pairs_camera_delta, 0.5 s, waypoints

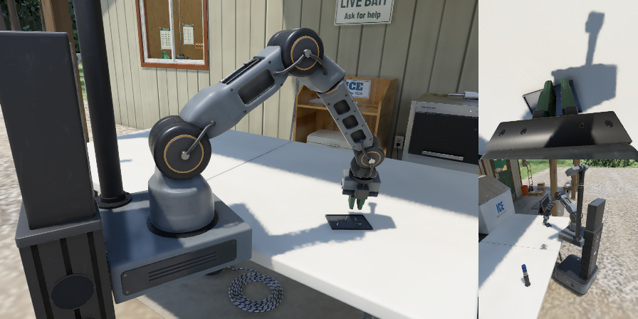R 345 127 961, 5 80 60, 99 6 -15, 13. Base. Camera 475, 0 -95 -32

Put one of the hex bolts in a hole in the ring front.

position x=-4 y=+15 z=-19 rotation rx=+19.6 ry=+1.4 rz=-2.6 | base forward=+0 left=+0 turn_left=+0.0
